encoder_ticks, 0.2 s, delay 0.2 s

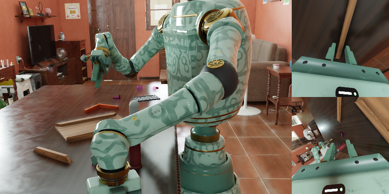R joints 40 32 -31 126 92 -99 -66, 450 -74 240, 29 64 -71, -31 -64 -70, 35. L joints 59 58 -66 57 104 -84 -65, 489 536 29, 0 0 -100, -100 -6 0, 30. Torso joints 324. Base. Camera 571 1116 483, -26 -93 -26, -96 27 -3
2508,2411,1690,3478,3094,920,1298,35,2720,2710,1292,2700,3226,1087,1303,30,324,0,0,2048

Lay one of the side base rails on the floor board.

2508,2411,1691,3478,3094,920,1298,35,2708,2698,1293,2679,3215,1109,1287,30,324,0,0,2048
